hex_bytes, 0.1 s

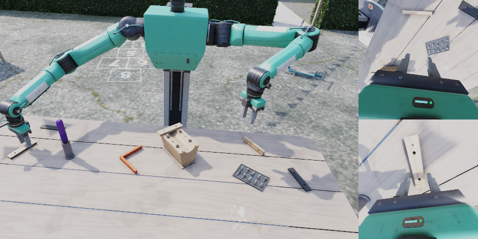R -751 866 943, 0 100 0, -87 0 49, 48. L 340 646 911, 0 100 0, 44 0 -90, 45. Base. Camera 1659, 2 59 81, 100 -4 0

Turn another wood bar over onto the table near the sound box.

7FF806829800800800912800800800800800800962800800800
